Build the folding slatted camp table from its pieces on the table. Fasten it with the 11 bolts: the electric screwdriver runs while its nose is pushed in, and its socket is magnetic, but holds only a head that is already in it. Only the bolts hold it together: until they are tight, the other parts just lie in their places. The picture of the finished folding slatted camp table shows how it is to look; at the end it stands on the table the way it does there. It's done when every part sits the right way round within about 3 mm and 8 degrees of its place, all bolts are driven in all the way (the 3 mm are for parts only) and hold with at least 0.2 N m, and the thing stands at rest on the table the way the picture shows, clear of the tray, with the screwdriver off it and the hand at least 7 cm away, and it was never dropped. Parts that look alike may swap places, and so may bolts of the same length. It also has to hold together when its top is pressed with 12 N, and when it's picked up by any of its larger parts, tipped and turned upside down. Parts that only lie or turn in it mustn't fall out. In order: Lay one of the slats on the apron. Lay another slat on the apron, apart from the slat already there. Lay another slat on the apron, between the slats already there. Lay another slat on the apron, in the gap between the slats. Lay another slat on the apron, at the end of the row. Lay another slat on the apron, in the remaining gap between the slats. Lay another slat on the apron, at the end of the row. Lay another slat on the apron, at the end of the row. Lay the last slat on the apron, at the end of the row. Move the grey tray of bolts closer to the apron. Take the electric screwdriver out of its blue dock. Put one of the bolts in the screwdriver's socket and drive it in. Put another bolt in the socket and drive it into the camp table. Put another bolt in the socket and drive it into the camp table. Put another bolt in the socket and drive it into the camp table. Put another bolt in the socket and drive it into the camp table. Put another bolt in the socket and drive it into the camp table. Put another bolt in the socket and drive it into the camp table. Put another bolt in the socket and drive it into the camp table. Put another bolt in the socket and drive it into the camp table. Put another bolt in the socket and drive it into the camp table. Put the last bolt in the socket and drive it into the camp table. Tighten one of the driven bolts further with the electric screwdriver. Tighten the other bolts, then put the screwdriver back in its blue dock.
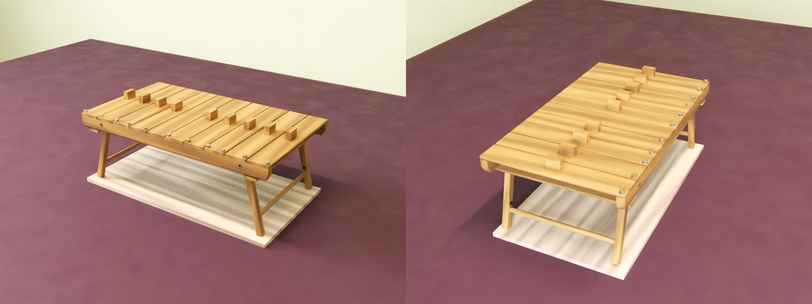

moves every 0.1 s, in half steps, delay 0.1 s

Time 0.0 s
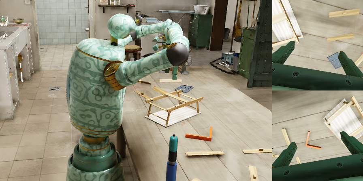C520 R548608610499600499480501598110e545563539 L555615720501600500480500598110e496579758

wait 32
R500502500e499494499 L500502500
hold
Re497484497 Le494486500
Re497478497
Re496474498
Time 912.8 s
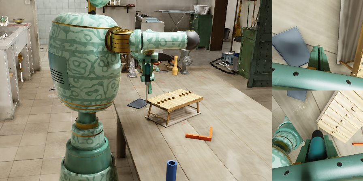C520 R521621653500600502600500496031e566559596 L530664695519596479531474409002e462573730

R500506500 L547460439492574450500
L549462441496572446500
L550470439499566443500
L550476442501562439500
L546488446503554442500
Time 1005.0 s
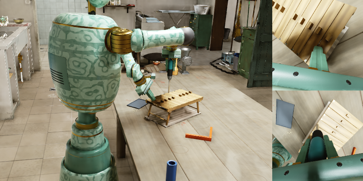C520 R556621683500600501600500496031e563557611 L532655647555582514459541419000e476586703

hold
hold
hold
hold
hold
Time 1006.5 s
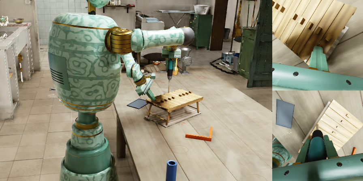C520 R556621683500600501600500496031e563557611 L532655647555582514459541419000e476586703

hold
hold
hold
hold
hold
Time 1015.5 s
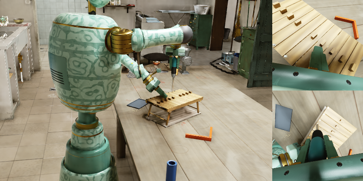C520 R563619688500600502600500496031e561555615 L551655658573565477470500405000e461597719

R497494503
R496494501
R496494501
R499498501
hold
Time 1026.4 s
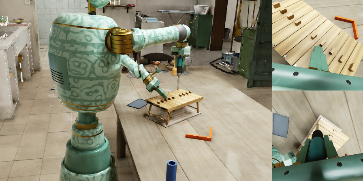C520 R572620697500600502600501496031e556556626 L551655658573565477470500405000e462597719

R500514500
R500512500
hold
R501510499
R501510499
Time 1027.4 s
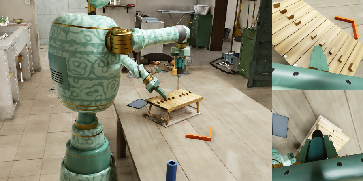C520 R572621697499600502600501496031e556557626 L551655658573565477470500405000e462597719

hold
R500510500
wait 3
R500508500
R499504499
R499498499
R501492499
R504488502
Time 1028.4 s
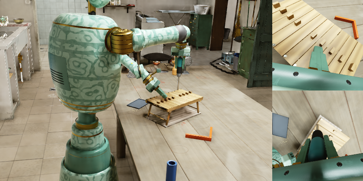C520 R572620697500600502600500496031e556556626 L551655658573565477470500405000e462597719

R505482506
R510480510
R512486513
R515496513
R517500512
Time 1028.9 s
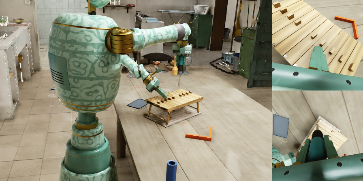C520 R574617699499600502600501496031e554555629 L551655658573565477470500405000e462597719

R512504510
R510504507
R507502504
R504502504
R501500501
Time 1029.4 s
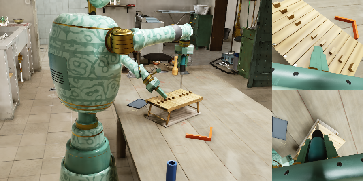C520 R578619702499600502600501496031e551557634 L551655658573565477470500405000e462597719

hold
hold
hold
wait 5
R500500500
R500504500
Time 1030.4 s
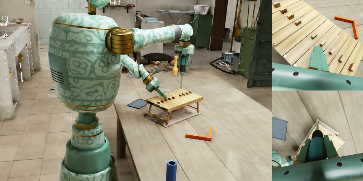C520 R578619702500600502600500496031e551557634 L551655658573565477470500405000e462597719

R500510500
R500514500
R500516500
R500514500
hold
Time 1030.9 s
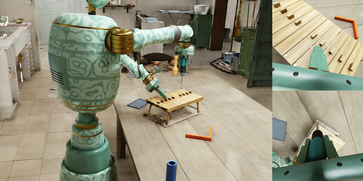C520 R578621702500600502600500496031e550558635 L551655658573565477470500405000e462597719

R500510500
hold
R499510499
hold
hold
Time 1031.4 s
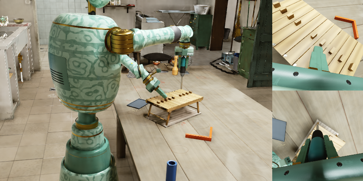C520 R578621702500600502600500496031e550559635 L551655658573565477470500405000e462597719

hold
hold
hold
Re497498503
hold
hold
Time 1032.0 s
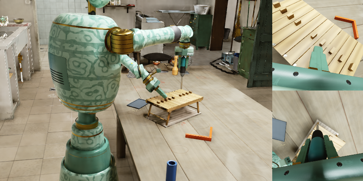C520 R578621702500600502600500496031e550558635 L551655658573565477470500405000e461597719

hold
R500510500
hold
hold
hold
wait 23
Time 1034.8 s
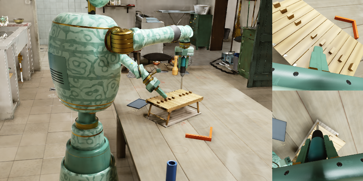C520 R578621702500600502600500496031e550558635 L551655658573565477470500405000e461597719

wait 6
R500508500
R499506499
R499498499
R499490499
R500480494
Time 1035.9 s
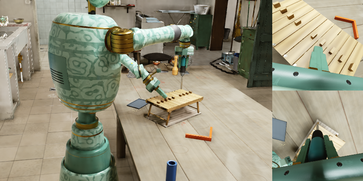C520 R578620702500600502600500496031e550557635 L551655658573565477470500405000e461597719

R502464487
R504454463 L499500499
R502456441 L499492499
R505468421 L499472499
R506480407 L496448498500500500511
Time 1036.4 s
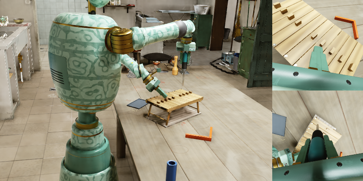C520 R580612693500600502600500496031e556551626 L551654658572565477470500405000e462596719

R505488400 L497424497e506462519
R505492394 L499408496500500500530
R506494393 L502410496
R509496393 L503420497500500500510
R508498394 L503442500
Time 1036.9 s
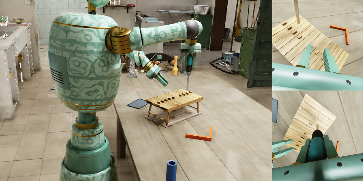C520 R582609666500600502600500496031e565546597 L551633657573565477470500405040e464585724

R508498394 L499466501
R508496397 L497484500
R506494398
R505496397
R506498395 L500500500
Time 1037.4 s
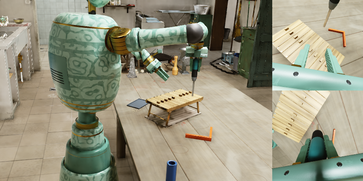C520 R585609638500600502600500496031e564547571 L551626657573565477470500405040e465579725

R505500391
R502502391
R502502391
R504502393
R504502393
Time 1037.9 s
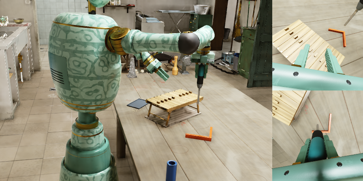C520 R587610607500600502600500496031e553555542 L551627657573565477470500405040e465579725

R504500393
R509498396
R513498400
R515500399
R512506396e454534466
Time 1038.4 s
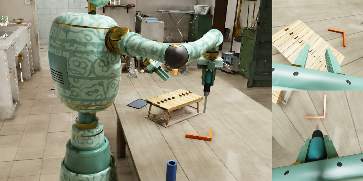C520 R590610582500600502600500496031e542563529 L551627657573565477470500405040e465579725

R509510404
R507512417
R505512438
R503508462
R502502482
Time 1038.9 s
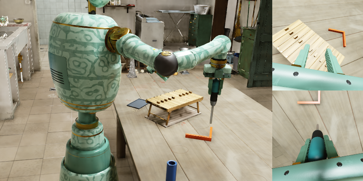C520 R593613561499600502600501496031e532569522 L551627657573565477470500405040e465579725

hold
hold
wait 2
B500500497
B500500487
B500500473
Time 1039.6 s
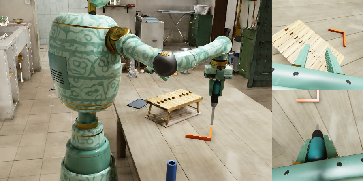C520 R593613559500600502600501496031e531569521 L551627657572565477470500405040e465579725

B500501459
B500501447
R497498500 B500501438
B500501430
B500501427
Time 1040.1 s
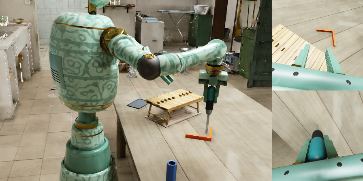C520 R578614532500600502597501477031e507569504 L556627635567565464452500412040e486579717

B500500425
B500500429
B500501434
B500501441
B500501453
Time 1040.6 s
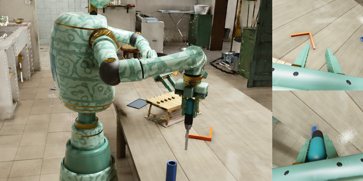C520 R552614501500600502589501454031e480569492 L555627607556565449433500426040e505579705

B500500465
B501500479
hold
hold
hold
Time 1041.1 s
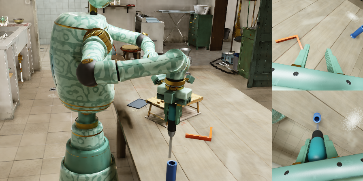C520 R538614489501600502583501445031e465569488 L553627594550565443425500434040e514579697

hold
hold
hold
hold
hold
hold
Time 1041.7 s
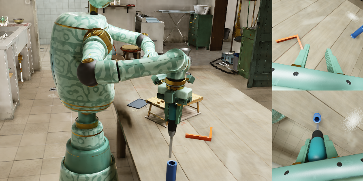C520 R538614489500600502583501445031e466569489 L553627594550565443425500434040e514579697

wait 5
R501500504
R505504509
R508514512
R509528513
R509542513
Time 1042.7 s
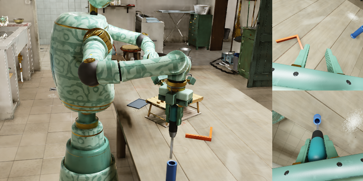C520 R540618491500600502583501445031e467569489 L553627594550565443425500434040e514579697

R508552509
R505556506
R503560503
R501558501
R500556500e510488499
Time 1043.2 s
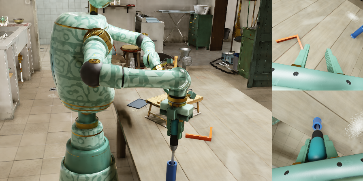C520 R541632493500600502583501445030e468570489 L553627594550565443425500434040e514579697

R499550499
R497544500e511486500
R497534500
R499526501
R499520501
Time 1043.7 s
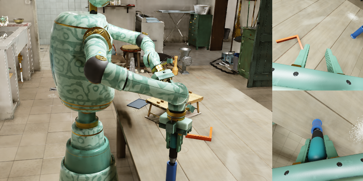C520 R541645493500600502583501445030e471567489 L553627594550565443425500434040e514578697

R500512503
R499506501e507490499
R500502500
hold
hold
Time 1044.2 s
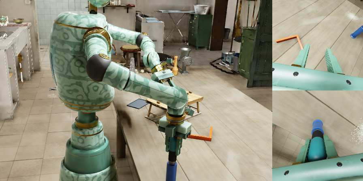C520 R541647493500600502583501445031e473565489 L553627595550565443425500434040e514578697

hold
hold
hold
R501500499499500499525
hold
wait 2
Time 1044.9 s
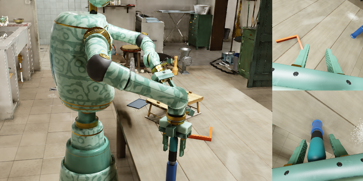C520 R541648493500600502583500445056e474565489 L553627594550565443425500434040e514578697

hold
R499496501
R499490501
R497474500
R499454499
R497432500
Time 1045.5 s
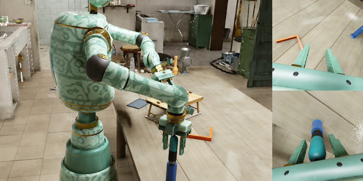C520 R541645493501600501583500445056e472565489 L553627594550565443425500434040e514578697

R497416500
R499412501
R501424501
R501444501
R499464501
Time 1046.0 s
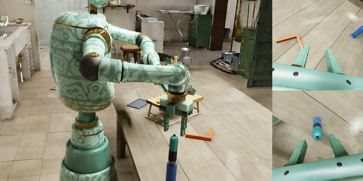C520 R541623493501600502583500445056e468564488 L553627595550565443425500434040e514578697

R497482500
hold
hold
hold
hold
